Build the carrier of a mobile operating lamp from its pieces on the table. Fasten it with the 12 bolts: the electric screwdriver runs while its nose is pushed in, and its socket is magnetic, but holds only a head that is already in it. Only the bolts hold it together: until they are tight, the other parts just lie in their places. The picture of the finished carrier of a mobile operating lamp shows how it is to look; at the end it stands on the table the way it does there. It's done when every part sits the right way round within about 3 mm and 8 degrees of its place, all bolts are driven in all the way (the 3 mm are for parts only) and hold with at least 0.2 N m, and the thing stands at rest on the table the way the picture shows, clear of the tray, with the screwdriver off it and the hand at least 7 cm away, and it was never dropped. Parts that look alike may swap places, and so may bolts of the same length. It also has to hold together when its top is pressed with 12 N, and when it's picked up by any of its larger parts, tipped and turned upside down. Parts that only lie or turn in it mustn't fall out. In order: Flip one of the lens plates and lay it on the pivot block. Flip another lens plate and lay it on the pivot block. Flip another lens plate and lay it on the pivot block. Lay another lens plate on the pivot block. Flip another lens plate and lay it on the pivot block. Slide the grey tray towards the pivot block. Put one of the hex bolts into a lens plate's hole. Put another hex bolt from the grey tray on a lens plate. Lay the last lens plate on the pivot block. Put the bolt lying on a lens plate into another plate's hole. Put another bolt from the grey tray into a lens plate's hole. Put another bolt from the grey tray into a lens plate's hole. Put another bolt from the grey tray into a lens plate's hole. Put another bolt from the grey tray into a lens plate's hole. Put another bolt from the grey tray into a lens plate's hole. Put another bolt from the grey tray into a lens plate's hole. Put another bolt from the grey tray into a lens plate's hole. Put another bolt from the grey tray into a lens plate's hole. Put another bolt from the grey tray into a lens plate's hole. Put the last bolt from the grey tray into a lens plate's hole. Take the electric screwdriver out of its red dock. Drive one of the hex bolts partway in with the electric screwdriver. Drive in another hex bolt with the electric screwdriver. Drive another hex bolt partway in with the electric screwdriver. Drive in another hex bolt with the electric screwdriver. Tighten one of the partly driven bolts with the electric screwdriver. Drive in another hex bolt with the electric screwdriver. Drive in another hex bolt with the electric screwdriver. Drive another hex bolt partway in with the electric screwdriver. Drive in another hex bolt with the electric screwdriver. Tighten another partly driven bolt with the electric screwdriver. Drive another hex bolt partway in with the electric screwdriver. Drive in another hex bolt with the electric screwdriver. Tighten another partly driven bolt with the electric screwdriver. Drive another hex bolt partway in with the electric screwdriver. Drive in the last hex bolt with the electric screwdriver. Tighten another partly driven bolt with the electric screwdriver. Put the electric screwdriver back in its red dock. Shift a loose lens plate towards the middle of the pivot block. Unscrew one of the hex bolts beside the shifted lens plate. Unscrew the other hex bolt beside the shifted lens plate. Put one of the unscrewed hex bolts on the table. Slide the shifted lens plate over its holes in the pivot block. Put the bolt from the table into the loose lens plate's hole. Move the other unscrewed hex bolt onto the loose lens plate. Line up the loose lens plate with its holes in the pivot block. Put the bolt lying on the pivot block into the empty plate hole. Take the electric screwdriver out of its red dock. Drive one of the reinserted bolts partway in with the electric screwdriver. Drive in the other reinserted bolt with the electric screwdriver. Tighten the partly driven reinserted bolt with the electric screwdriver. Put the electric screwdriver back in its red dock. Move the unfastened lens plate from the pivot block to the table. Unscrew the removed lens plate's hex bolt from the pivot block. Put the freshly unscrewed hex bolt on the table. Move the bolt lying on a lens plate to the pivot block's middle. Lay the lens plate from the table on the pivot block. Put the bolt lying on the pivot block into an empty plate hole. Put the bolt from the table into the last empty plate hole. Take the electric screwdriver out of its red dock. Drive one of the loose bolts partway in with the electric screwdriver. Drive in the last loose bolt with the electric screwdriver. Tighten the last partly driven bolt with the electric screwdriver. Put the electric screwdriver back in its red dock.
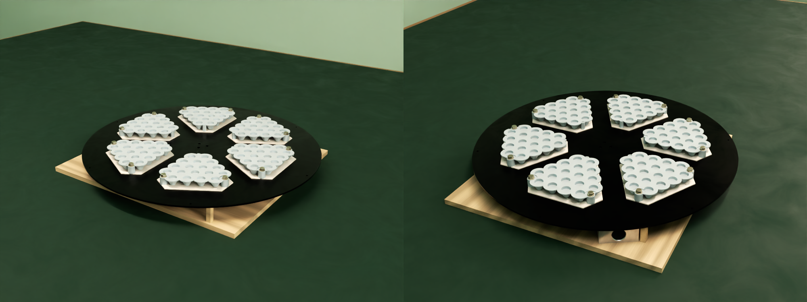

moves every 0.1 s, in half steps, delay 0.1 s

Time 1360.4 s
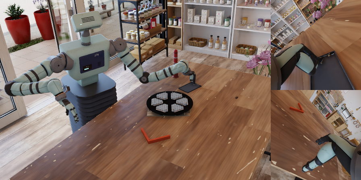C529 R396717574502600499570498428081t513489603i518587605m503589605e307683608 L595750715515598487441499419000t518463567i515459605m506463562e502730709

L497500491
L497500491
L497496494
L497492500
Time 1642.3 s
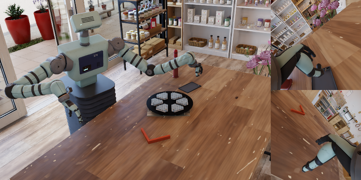C529 R401717571502600499574498432081t513489603i518587605m503589605e311683599 L604732708515598488441499420016t514480590i514441593m506464562e514715708

Lt503484481i501516509
Lt503489484i501513503
Li501508500
Lt501499495i500504499
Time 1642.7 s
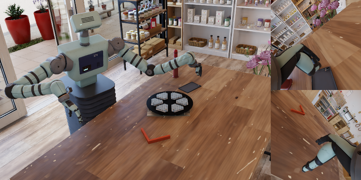C529 R401717571502600499574498432081t513489603i518587605m503589605e311683599 L604732708515598488441499420000t517464572i514456605m506464562e514715708

Lt500499497i500504499
Li500502500
hold
L497504500t500500499
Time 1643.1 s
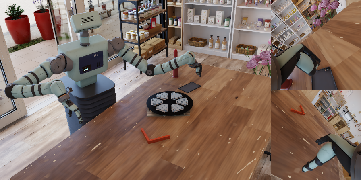C529 R401717571502600499574498432081t513489603i518587605m503589605e311683599 L604732708515598488441499420000t517463568i514460605m506464562e514715708

L493514499
L492528497
L490538496
L490536498
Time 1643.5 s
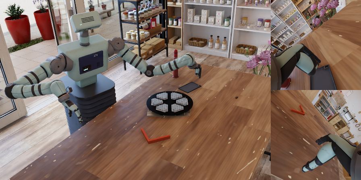C529 R401717571502600499574498432081t513489603i518587605m503589605e311683599 L603737707515598488441499420000t517463568i515461604m506464562e511718708

L493526499499502499500
L494514500
hold
hold
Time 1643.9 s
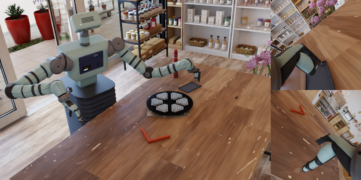C529 R401717571502600499574498432081t513489603i518587605m503589605e311683599 L601742707516598487440499420000t517463568i515461604m506464562e510720709

hold
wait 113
L500498500
L503502500
L506508503
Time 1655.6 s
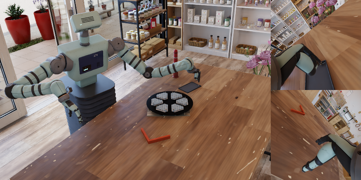C529 R401717571502600499574498432081t513489603i518587605m503589605e311683599 L602743707516598487440499420000t517463568i515461604m506464562e510720709

L510516504
L511520506
L510516504
L506508503
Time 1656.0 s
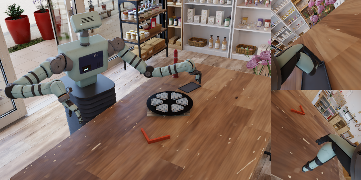C529 R401717571502600499574498432081t513489603i518587605m503589605e311683599 L604747707515598487440499420000t517463568i515461604m506464562e511719711

hold
hold
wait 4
L499498501
L499500501
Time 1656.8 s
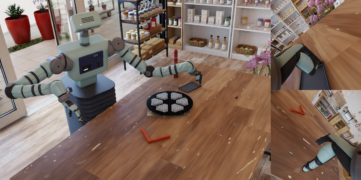C529 R401717571502600499574498432081t513489603i518587605m503589605e311683599 L605748707516598487440499420000t517463568i515461604m506464562e512719711

L499502501
L499504501
L499504501
L499504501
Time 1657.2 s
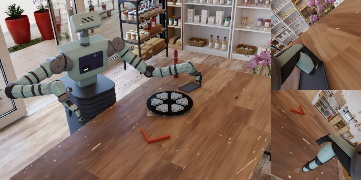C529 R401717571502600499574498432081t513489603i518587605m503589605e311683599 L605749707516598487440499420000t517463568i515461604m506464562e511719711

L500504503
L499502501
L499496501
hold
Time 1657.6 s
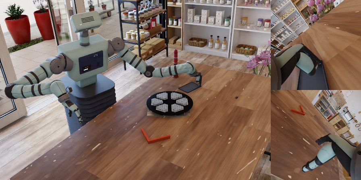C529 R401717571502600499574498432081t513489603i518587605m503589605e311683599 L605750707516598487440499420000t517463568i515462604m506464562e511719711

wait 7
L497496500
hold
L496494499
L494496500
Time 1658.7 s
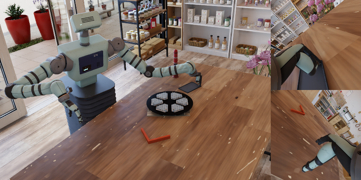C529 R401717571502600499574498432081t513489603i518587605m503589605e311683599 L605749707516598487440499420000t517463568i515461604m506464562e511719711

L494498503
L493498504
L494496506
L494496506
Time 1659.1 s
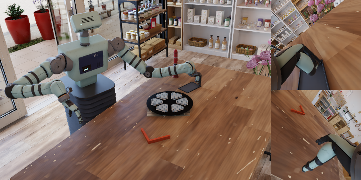C529 R401717571502600499574498432081t513489603i518587605m503589605e311683599 L604749707516598487440499420000t517463568i515462604m506464562e510720711

L493496504
L496496504
L497496506
L496496507
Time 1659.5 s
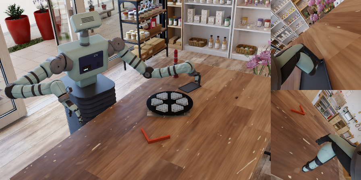C529 R401717571502600499574498432081t513489603i518587605m503589605e311683599 L603749708516598487440499420000t517463568i515462604m506464562e510721712

L496498507
L494498506
L494498506
hold
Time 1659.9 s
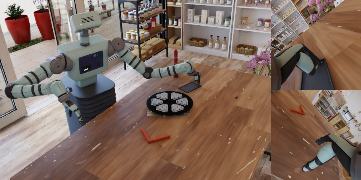C529 R401717571502600499574498432081t513489603i518587605m503589605e311683599 L602749709516598487440499420000t517463568i515462604m506464562e509722712

L499496504
hold
L497496503
hold
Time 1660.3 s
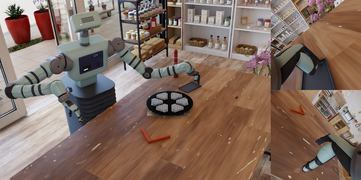C529 R401717571502600499574498432081t513489603i518587605m503589605e311683599 L602749710516598487440499420000t517463568i515461604m506464562e509722712

hold
hold
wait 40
L501492499
L503486497
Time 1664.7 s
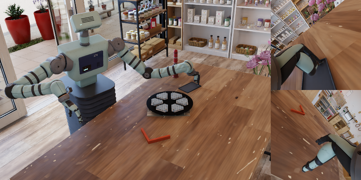C529 R401717571502600499574498432081t513489603i518587605m503589605e311683599 L602749710516598487440499420000t517463568i515462604m506464562e509722712

L501486499
L499488499
L499490499
hold
